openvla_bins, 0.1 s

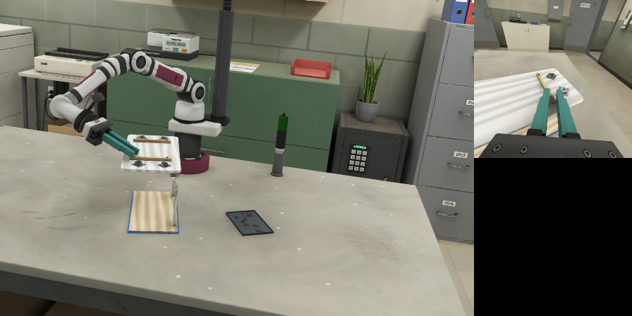R -283 -18 1401, 84 52 -17, -35 27 -90, 13. Camera 669, 9 -94 -32

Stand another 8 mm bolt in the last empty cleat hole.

127 124 126 128 128 128 41
